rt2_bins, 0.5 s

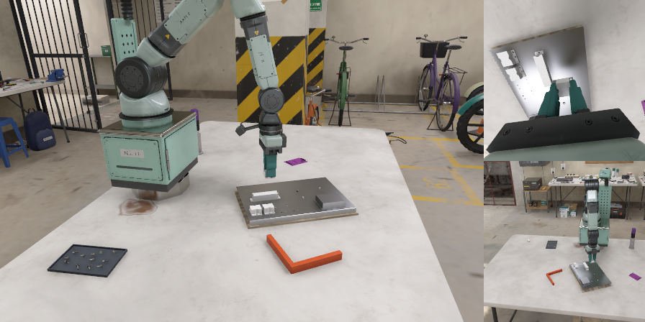R 378 4 854, -1 0 -100, -41 91 0, 23. Camera 550 -932 1271, -25 89 -37, 97 26 -2

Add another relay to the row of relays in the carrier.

0 164 62 110 128 128 134 203
